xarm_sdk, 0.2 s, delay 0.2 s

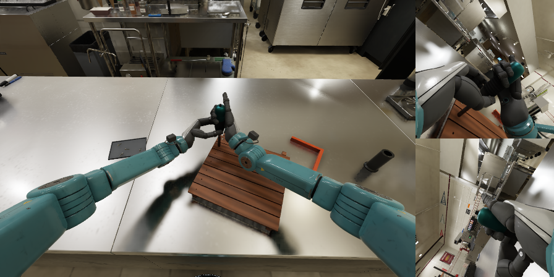R 617 8 219, 19 90 38, 98 -19 -4, 0, tips 66 96 78, 20 30 82, 5 25 67. L 604 -41 143, -2 -100 7, -100 2 0, 26, tips 16 -26 124, 21 -68 125, 4 -66 125. Base. Head 0 48. Camera 150 0 591, 67 0 -74, 0 -100 0
right.set_servo_cartesian([617.2, 7.8, 219.1, -6.3, -67.6, -95.4])
right.set_gripper_position(0)
right.move_thumb(65.9, 96.4, 77.8)
right.move_index(19.8, 29.8, 82.3)
right.move_middle(4.7, 25.1, 66.7)
left.set_servo_cartesian([604.5, -41.4, 143.2, 0.4, -86.2, 88.6])
left.set_gripper_position(235)
left.move_thumb(15.9, -25.9, 124.2)
left.move_index(21.3, -68.4, 125.1)
left.move_middle(4.4, -66.4, 124.8)
base.move(0.0, 0.0, 0.0)
head.move(-0.1, 48.1)

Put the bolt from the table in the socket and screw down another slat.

right.set_servo_cartesian([617.4, 8.0, 223.0, -6.5, -67.4, -95.1])
right.move_thumb(64.6, 96.0, 79.5)
right.move_index(20.7, 29.6, 70.1)
right.move_middle(5.5, 29.1, 60.1)
left.set_servo_cartesian([604.5, -41.3, 148.5, 0.5, -86.2, 88.4])
left.set_gripper_position(259)
left.move_thumb(15.8, -24.8, 124.2)
left.move_index(21.2, -69.6, 125.1)
left.move_middle(4.2, -67.5, 124.9)
base.move(0.0, 0.2, 0.0)
